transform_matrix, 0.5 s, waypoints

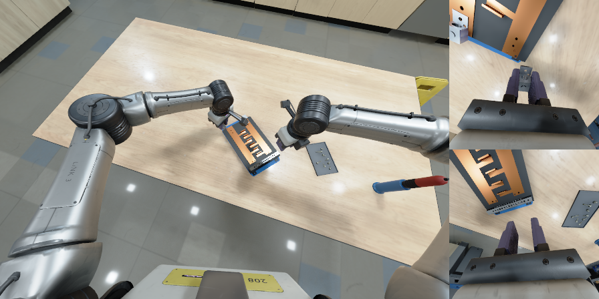R 440 -201 159, 0 0 -100, 44 -90 0, 27. L 558 36 78, 0 0 -100, -78 62 0, 19. Base. Camera 216 3 646, 36 2 -93, 5 -100 0
right matrix: 0.897 0.441 0.000 0.440 0.441 -0.897 -0.003 -0.201 -0.001 0.002 -1.000 0.159; gripper: 0.027
left matrix: -0.622 -0.783 -0.001 0.558 -0.783 0.622 0.001 0.036 0.000 0.001 -1.000 0.078; gripper: 0.019
base: 0.000 0.000 0.000

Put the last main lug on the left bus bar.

right matrix: 0.897 0.442 0.000 0.440 0.442 -0.897 -0.002 -0.201 -0.001 0.002 -1.000 0.159
left matrix: -0.827 -0.562 0.003 0.567 -0.562 0.827 -0.006 -0.002 0.001 -0.007 -1.000 0.055; gripper: 0.000
